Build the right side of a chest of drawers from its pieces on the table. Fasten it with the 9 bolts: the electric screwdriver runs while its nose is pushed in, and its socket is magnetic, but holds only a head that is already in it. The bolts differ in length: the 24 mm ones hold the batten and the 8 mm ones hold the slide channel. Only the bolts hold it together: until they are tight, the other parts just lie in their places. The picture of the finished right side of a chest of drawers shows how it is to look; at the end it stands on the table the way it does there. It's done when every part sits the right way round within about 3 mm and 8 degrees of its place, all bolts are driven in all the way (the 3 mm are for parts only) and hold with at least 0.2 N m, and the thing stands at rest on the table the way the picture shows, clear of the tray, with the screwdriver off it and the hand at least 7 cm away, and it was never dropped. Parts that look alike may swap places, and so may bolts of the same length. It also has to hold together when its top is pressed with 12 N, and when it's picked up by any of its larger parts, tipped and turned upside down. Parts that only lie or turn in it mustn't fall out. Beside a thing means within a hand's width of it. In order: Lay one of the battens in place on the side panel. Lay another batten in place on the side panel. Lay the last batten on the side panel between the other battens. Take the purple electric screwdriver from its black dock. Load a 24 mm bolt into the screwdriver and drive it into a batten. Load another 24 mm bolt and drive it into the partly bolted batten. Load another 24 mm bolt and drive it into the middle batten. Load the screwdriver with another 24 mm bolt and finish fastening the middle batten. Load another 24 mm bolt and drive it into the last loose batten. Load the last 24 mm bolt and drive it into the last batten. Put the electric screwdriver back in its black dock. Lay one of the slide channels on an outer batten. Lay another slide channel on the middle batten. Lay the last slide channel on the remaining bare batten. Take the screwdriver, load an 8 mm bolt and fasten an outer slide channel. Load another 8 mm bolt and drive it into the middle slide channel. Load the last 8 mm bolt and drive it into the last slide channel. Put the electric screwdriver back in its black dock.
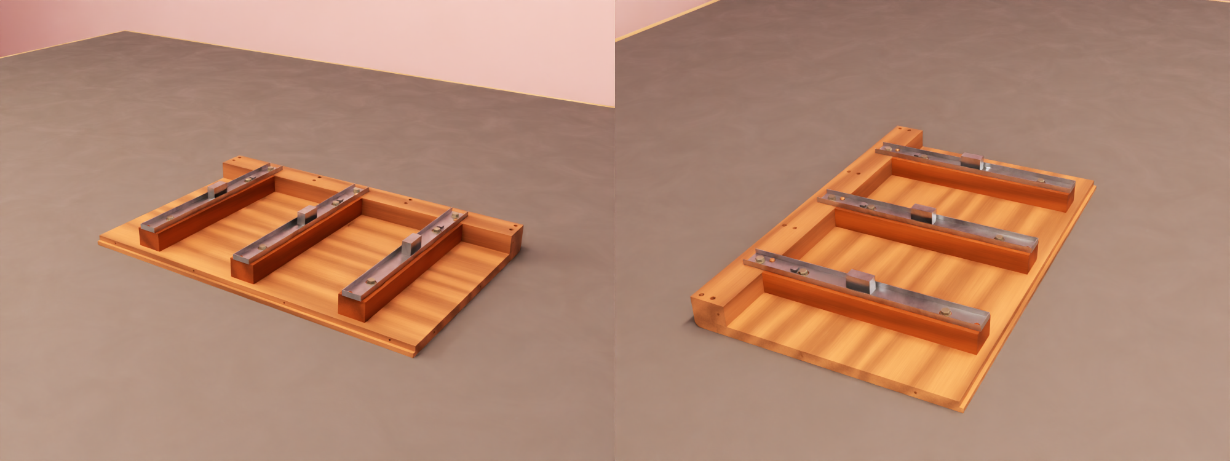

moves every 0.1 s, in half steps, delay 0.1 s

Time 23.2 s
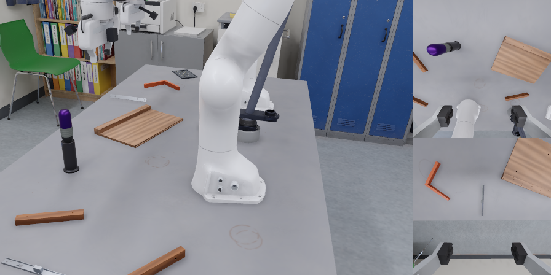C526 R424584667500600500480500402080e539497669 L421580539500600500520500598080e531499499

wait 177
L499502498500500500480
L494506490500498500500
L488512476500494500500
L484518462500490500500
L480526446500488500500
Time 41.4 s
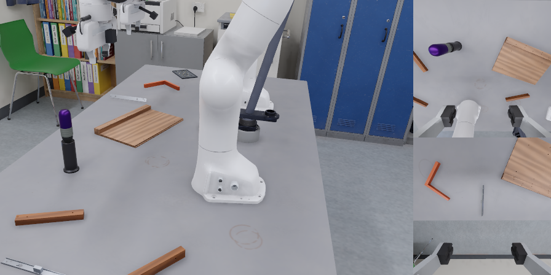C526 R424584667500600500480500402080e539497669 L420581537500600500518500598065e530499499

L474532432500486500500
L471536419500482500500
L473538413500482500500
L476538408500484500500
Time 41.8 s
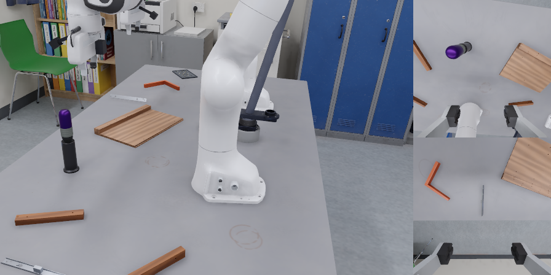C526 R424584667500600500480500402080e539497669 L415587523501600500507500600060e526498500

L478536402499486502500
L481532399499486502500
L490528397499486502500
L498528398498486499500
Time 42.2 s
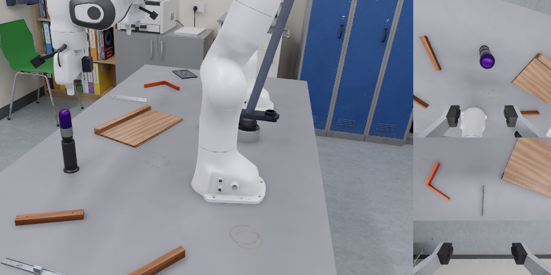C526 R424584667500600500480500402080e539497669 L410595503500600501496499600060e520497498

L505528402498488499500
L511530403498488499500
L516528401499488502500
L523526398499488502500
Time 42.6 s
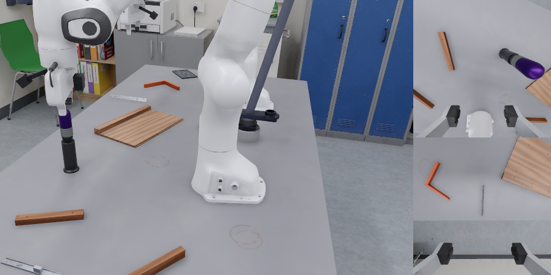C526 R424584667500600500480500402080e539497669 L411602479501600501486500599060e515497495

L530524401498490501500
L534520404498490499500
L536520402500490500500
L539522401500490500500
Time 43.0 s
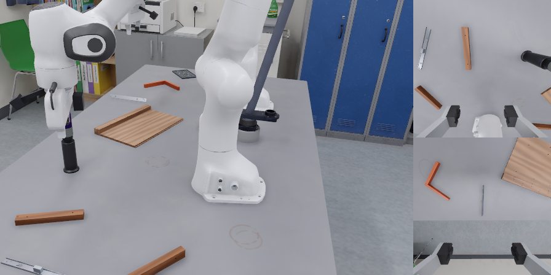C526 R424584667500600500480500402080e539497669 L416606460500600501479499598060e514497493

L542524404498490499500
L547524407498488499500
L555526410498488499500
L561526411498488499500
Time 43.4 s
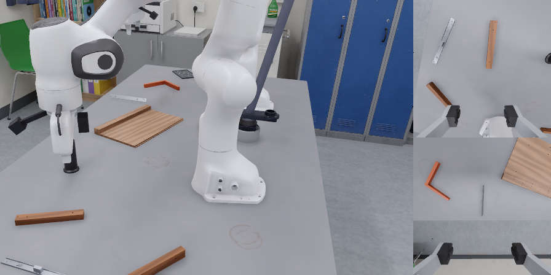C526 R424584667500600500480500402080e539497669 L425611440500600501472499596060e511497490

L563524416498490501500
L568522422499490502500
L573522427500488500500
L575526432498486499500
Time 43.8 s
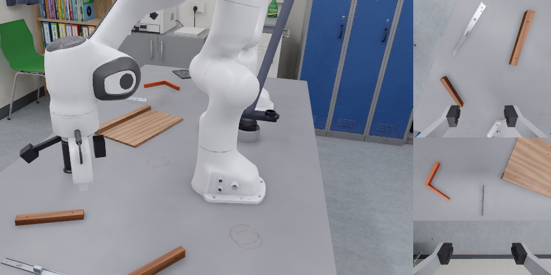C526 R424584667500600500480500402080e539497669 L440617420500600501463499593060e509497485

L580528438498486499500
L583530443498486499500
L582532446498486499500
L583536451500486500500
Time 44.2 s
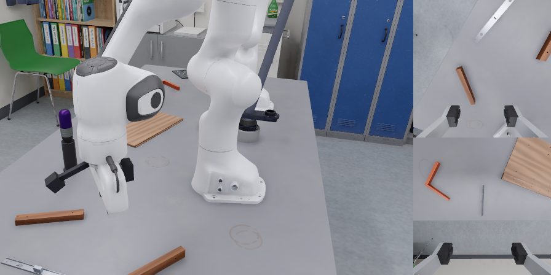C526 R424584667500600500480500402080e539497669 L455622408500600501455499589060e508498481

L587540456500484500500
L588540463499482498500
L586538468499482498500
L578534474498484499500
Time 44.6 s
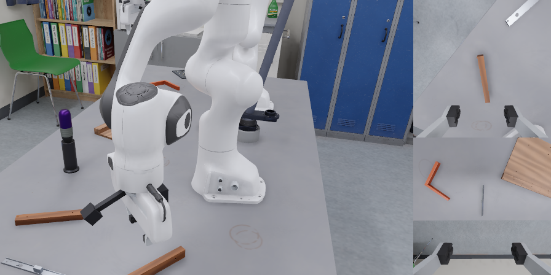C526 R424584667500600500480500402080e539497669 L473630398500600501445499584060e505499475

L566530481498486499500
L549526487500488500500
L536520490500490500500
L523512492
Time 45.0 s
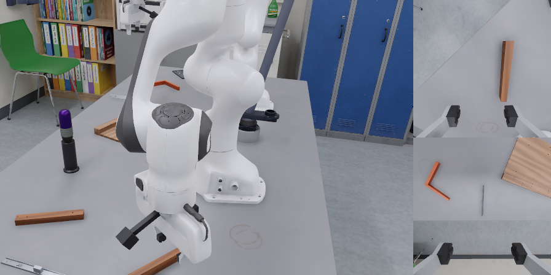C526 R424584667500600500480500402080e539497669 L489637394499600501436499577060e501501469

L512504495
hold
hold
hold
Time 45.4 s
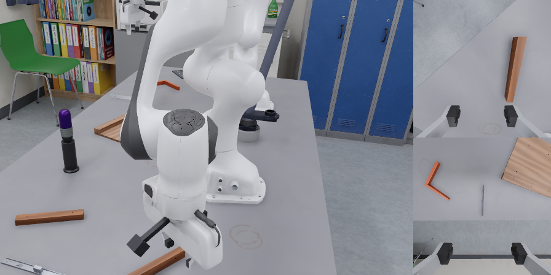C526 R424584667500600500480500402080e539497669 L491638393500600500435499576060e501502468

hold
L500500500500498500500
hold
hold
hold
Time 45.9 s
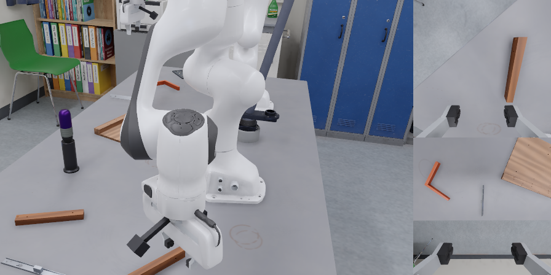C526 R424584667500600500480500402080e539497669 L491638393500600500434500575060e501502468

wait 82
L498502501501500498478
L491504504504500495500
L484510506509500492500
L471516506515500485500
L458524509521500479500
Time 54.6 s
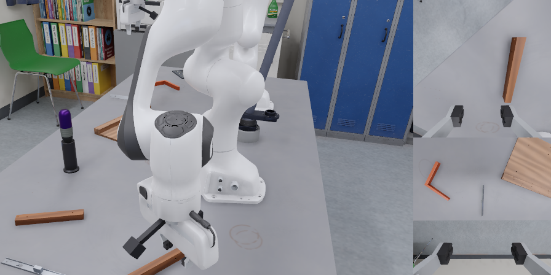C526 R424584667500600500480500402080e539497669 L488640394504600505434499575038e497503466

L443530511525502472500e437530467
L434534512528502468500
L436536513527500470500
L443538511524500474500
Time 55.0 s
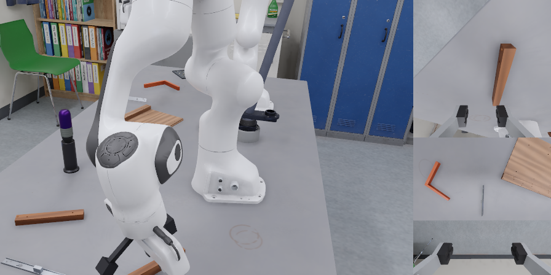C526 R424584667500600500480500402080e539497669 L476646396525594522435499576038e482511460

L459538505518500480500
L470538504514500487500
L487534502
L493532504
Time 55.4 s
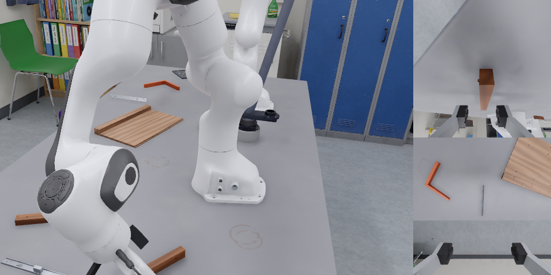C526 R424584667500600500480500402080e539497669 L469653397536587533434499575038e473518455

L498526499
L498520499
L501512498
L499506498
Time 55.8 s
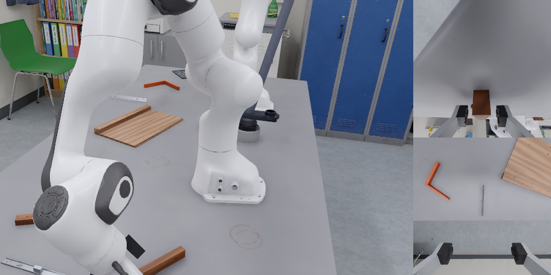C526 R424584667500600500480500402080e539497669 L467659398537586534434498575038e470522452

hold
hold
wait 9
L500500500500500500462
hold
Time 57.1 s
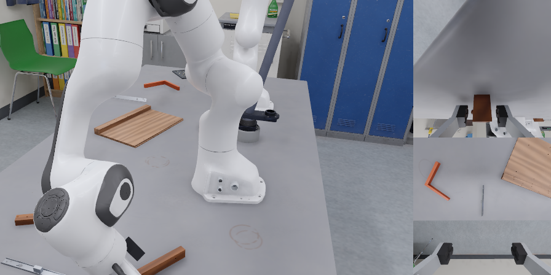C526 R424584667500600500480500402080e539497669 L467660397536587534434498575038e470523452

hold
hold
hold
hold
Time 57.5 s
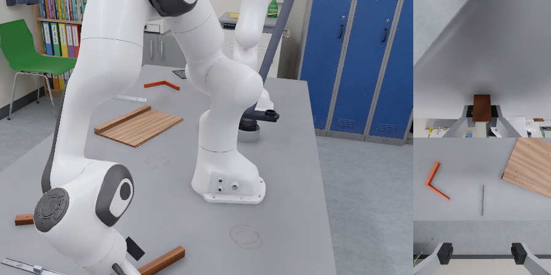C526 R424584667500600500480500402080e539497669 L467660397536587534434498575017e470523452

hold
L500494500
L499484502
L499470502
L498462506501500498500
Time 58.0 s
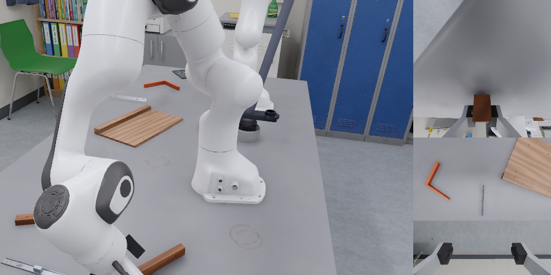C526 R424584667500600500480500402080e539497669 L467658398536587534434498575017e470522453

L498454516501498496500
L495452532501494496500
L495452548501490496500
L493456567504486493500
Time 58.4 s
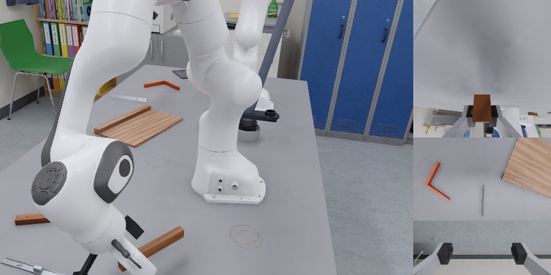C526 R424584667500600500480500402080e539497669 L467647404537586535431500572017e476513460

L491464583505482491500
L490474593505480489500
L486478600503478488500
L486478602503478488500
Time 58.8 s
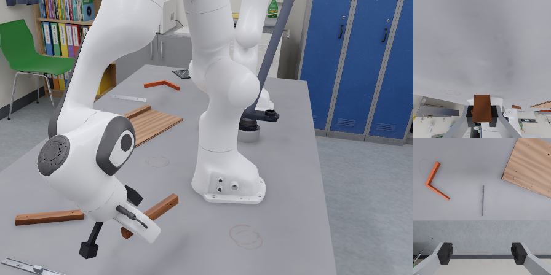C526 R424584667500600500480500402080e539497669 L465641420537583542422503563017e481508467

L485478604505478489500
L487478604506478487500
L485478604506478487500
L485480604506478487500
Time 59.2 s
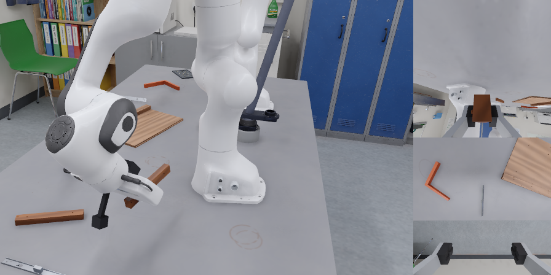C526 R424584667500600500480500402080e539497669 L462636445537578550413511548017e491501476

L487478602504480487500
L487476602504480485500
L487474604504480485500
L487476604506480485500
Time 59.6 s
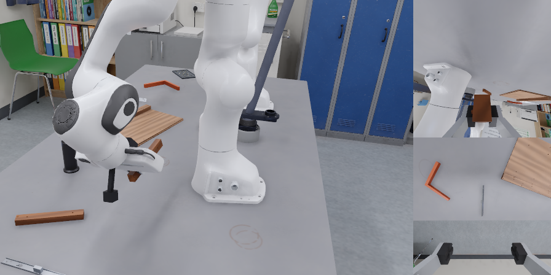C526 R424584667500600500480500402080e539497669 L459632464537574556409519536017e497499481

L485476604504480485500
L486476606504480485500
L488476607504480485500
L489476605506480485500
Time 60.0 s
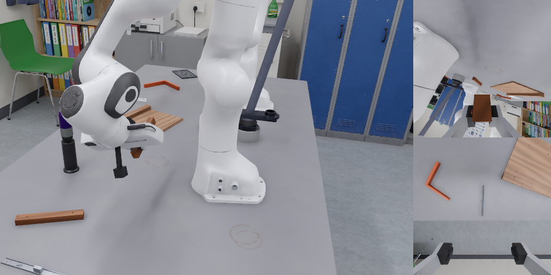C526 R424584667500600500480500402080e539497669 L457626490537568564407531521017e506497487

L489476603506482485500
L490476601505482483500
L488476601505482483500
L487478602505482483500
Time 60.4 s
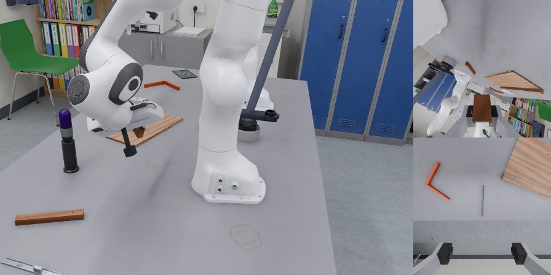C526 R424584667500600500480500402080e539497669 L455621511537561570410542510017e511497491

L487480604505482483500
R501500498500500500462 L488480607505482481500
R505498491499504502500 L489476605507482481500
R512496479498510506500 L487474602505484481500
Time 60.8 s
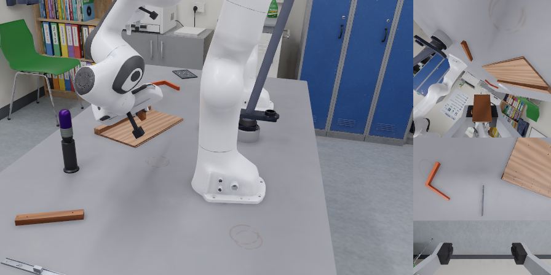C526 R425584667500600500479500402076e540497669 L453617534536555576416555500017e511496494

R521492464495516511500 L486476602505484481500
R525488449494524515500 L485478604505484481500
R532484430491532518500 L484478606505484481500
R537482413488538521500 L484478606505486481500
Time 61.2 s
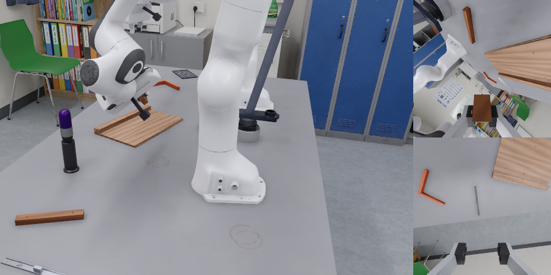C526 R429582658491600497465494406042e546497668 L451613553536548580425565494017e509497496

R544482404485540525500 L487480604506486479500
R551484402483542524500 L487480602506486479500
R548486405481540524500 L486478602506486479500
R538492411479536521500 L483478603504486478500
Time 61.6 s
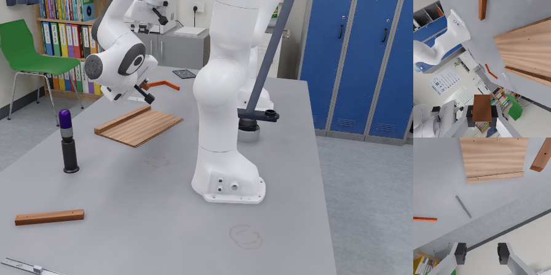C526 R438578638472596492441476423042e563498665 L448608574535540584437577490017e503497500

R526502422481530515500 L486478602504486478500
R517514434484522512500 L487478596505488481500
R503526453489514509500 L487480582504490485500
R490536468494508507500 L489484568504492487500
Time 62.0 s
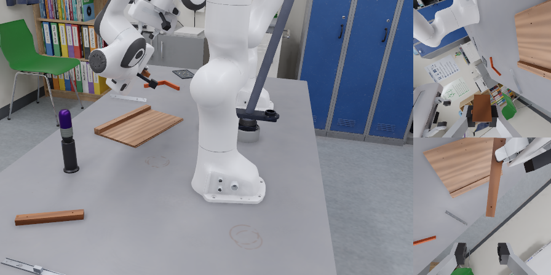C526 R443579622459590487430460441042e571500662 L446604595534533588451586487017e497499506

R482540482498504501500 L493488548503494490500
R482540489 L495494532502496492500
R485530494 L496496515
R491520495
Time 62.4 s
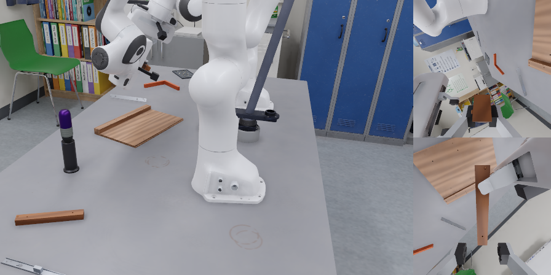C526 R440587619457589487429458444042e563499660 L445602604534530589458590486017e493500509

R494510498
hold
R500500500 L499500502
hold
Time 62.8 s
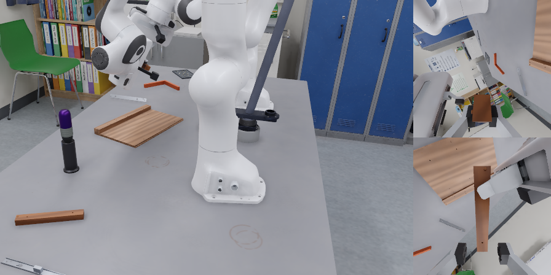C526 R439589618457589487429458444042e560498660 L444602604533529590457589486017e493500509

hold
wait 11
R500502500
R498508499
R494516498
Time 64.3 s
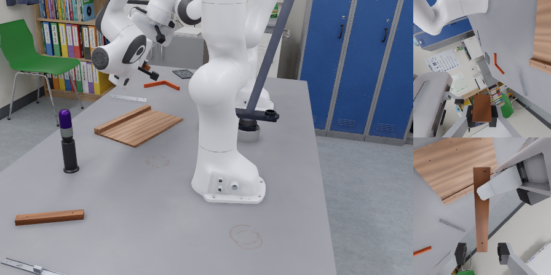C526 R439590618457589487429458444042e559498660 L444602604533529590457589486017e493500509

R491522495
R490528493
R488532490501500498500
R488532492
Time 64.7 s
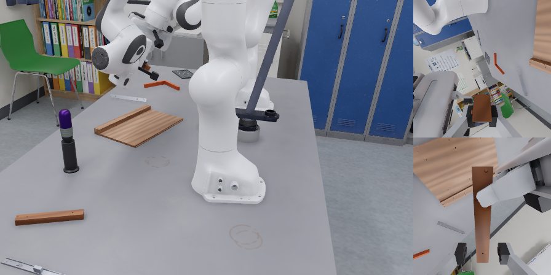C526 R437595617457590487429458444042e554498659 L444602604533529590457589486017e493500509

R489526495
R492520498
R494512498
R496506499
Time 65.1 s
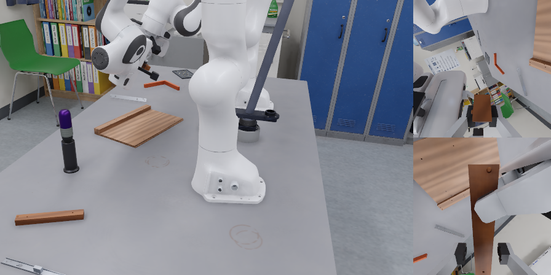C526 R435600616458590487429459443042e547497658 L444602604533529590457589486017e493500509

hold
hold
R500500500500500500460
R500500500500500500460
R500500500500500500460
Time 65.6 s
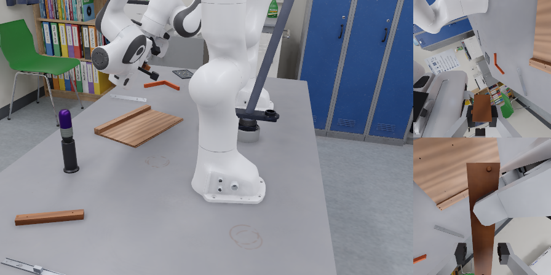C526 R435600616458590487429459443042e546497658 L444602604533529590457589486017e493500509

R500500500500500500463
hold
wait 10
L500500500500500500526
hold
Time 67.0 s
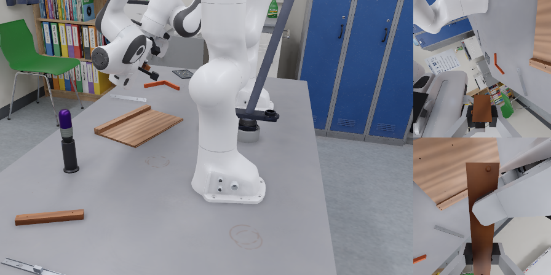C526 R435600616458590487429458444022e546497658 L444602604533529590457589486017e493500509

hold
hold
hold
L498498493
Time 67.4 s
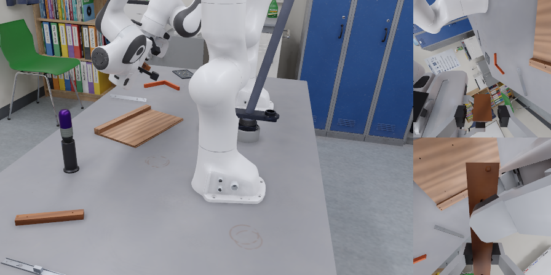C526 R435600616458590487429459443022e546497658 L444602604533529590457589486043e493500509

L494494486
L487490471
L486488461
L481488443500502506500
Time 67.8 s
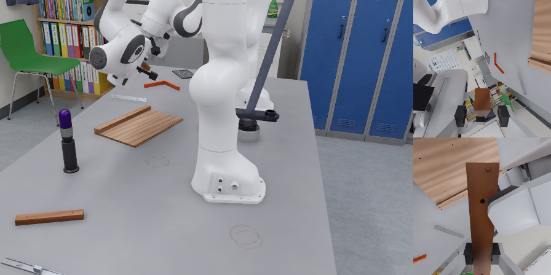C526 R435600616458590487429459443022e546497658 L443600600533529590457589486043e495499507

L477492427499504512518
R502496501 L472496417496506520500
R505490504 L471502413492510527500
R508488502504494501500 L472506409492514537500
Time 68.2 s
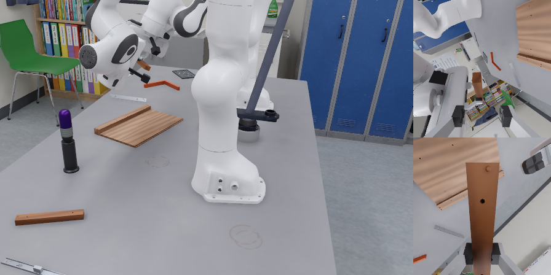C526 R435600616458590487429459444022e546497658 L438599587532533589450585487055e498498503

R510488501506488500500 L474512403489518547500
R513492499511478499500 L475514399488524551500
R515496498515468500500 L474510395485528552500
R515508500521460500500 L472508392485530552500
